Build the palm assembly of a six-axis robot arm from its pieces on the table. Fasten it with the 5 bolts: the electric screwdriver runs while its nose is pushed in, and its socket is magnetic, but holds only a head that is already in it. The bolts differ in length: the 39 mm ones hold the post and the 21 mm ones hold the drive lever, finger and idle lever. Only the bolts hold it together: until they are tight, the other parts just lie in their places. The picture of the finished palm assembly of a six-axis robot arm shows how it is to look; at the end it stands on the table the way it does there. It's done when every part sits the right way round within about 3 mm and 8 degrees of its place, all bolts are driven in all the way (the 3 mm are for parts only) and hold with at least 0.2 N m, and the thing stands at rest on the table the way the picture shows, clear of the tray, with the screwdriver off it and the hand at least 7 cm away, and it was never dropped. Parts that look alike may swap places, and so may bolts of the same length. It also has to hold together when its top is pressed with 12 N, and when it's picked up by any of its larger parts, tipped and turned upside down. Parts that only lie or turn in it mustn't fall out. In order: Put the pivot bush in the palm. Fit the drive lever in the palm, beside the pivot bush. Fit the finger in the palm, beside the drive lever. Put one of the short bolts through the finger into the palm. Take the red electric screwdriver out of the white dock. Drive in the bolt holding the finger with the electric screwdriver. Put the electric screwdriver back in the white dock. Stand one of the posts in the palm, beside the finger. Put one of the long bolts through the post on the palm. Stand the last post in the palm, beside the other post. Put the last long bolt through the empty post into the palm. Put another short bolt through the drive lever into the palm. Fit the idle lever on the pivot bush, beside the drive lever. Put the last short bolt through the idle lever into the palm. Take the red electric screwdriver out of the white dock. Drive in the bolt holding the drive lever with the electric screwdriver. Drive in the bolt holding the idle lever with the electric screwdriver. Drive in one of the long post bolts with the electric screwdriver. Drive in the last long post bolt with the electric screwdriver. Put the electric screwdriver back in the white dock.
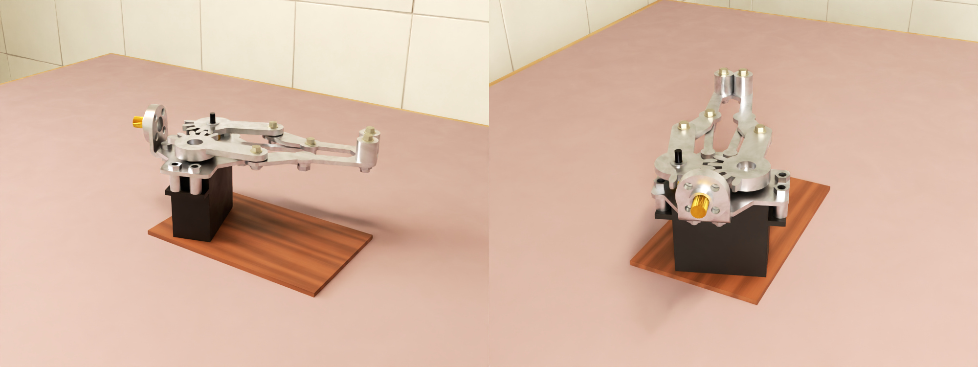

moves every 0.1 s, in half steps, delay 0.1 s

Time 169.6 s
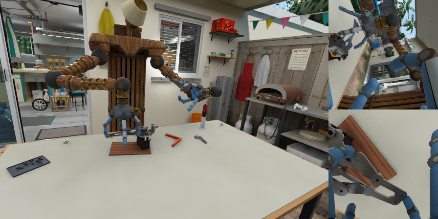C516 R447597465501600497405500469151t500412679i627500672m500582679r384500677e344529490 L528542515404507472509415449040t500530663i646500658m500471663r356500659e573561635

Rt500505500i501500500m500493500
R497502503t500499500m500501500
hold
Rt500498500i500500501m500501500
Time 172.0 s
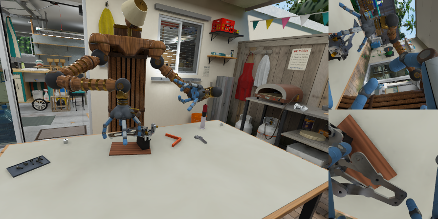C516 R447598465501600497405500469172t500404679i643500660m500596679r354500658e344529490 L528542515404507472509415449040t500530663i646500658m500471663r356500659e573561635

Ri503500497
hold
hold
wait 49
R498486500
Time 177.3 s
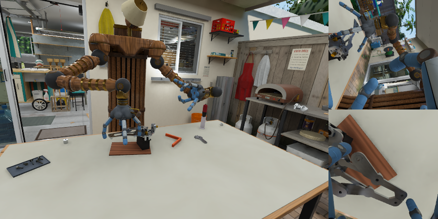C516 R447598465501600497405500469172t500404679i646500657m500596679r354500658e344529490 L528542515404507472509415449040t500530663i646500658m500471663r356500659e573561635

R498468500
R496460501
R497462503e500478492
R499474502
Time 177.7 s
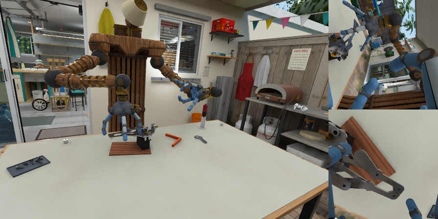C516 R447592465501600497405500469172t500404679i646500657m500596679r354500658e344527489 L528542515404507472509415449040t500530663i646500658m500471663r356500659e573561635

hold
hold
hold
hold
hold
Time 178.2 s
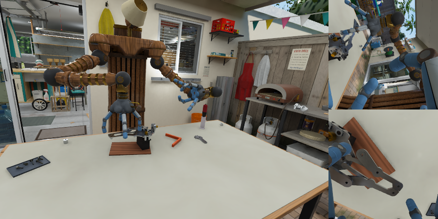C516 R447589465501600497405500469173t500404679i646500657m500596679r354500658e344525488 L528542515404507472509415449040t500530663i646500658m500471663r356500659e573561635

Rt500498500m500503500
Rt500493501m500507501
Rt500490501m500511501
Rt500490500m500510500
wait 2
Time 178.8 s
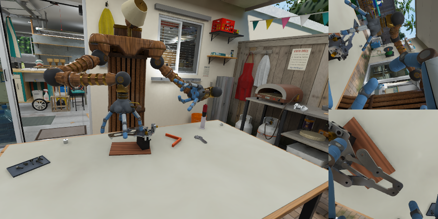C516 R447590465501600497405500469195t500392679i646500657m500609679r354500658e344525488 L528542515404507472509415449040t500530663i646500658m500471663r356500659e573561635

Rt500499500
hold
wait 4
R498496500t500502500m500498500
R496486501t500508500m500493500
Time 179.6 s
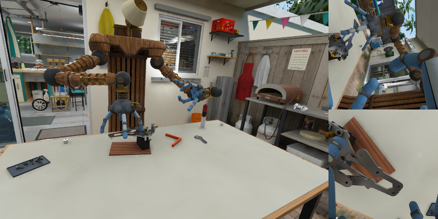C516 R447589465501600497405500469195t500390679i646500657m500609679r354500658e344525488 L528542515404507472509415449040t500530663i646500658m500471663r356500659e573561635

R492474500t500512500m500488500
R475474492500504498500t500511500m500489500
R454482481500508500500t500508500m500489500
R433496472500514500500t500505500m500489500e454498514
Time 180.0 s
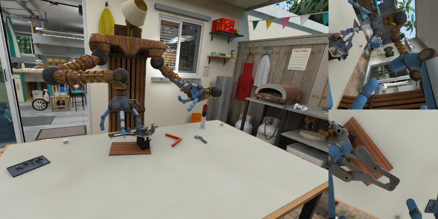C516 R443585463502600496404500471173t500403679i646500657m500596679r354500658e342524489 L528542515404507472509414449040t500530663i646500658m500471663r356500659e573561635

R424508468501518498500t500505500m500489500
R419516465501522498500t500506500m500489500e444510524
R417520465502524500500t500507500m500489500
R419522465500524500500t500508500m500489500
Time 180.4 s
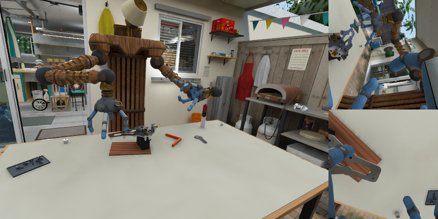C516 R427587456502600497401502485152t500411679i646500657m500583679r354500658e329525493 L528542515404507472509414449040t500530663i646500658m500471663r356500659e573561635

R421524466500526500500t500508500m500489500e457512525
R421522464502528500500t500508500m500489500
R419522465502528500500t500508500m500488500
R419522465500530500500t500508500m500488500e467510523
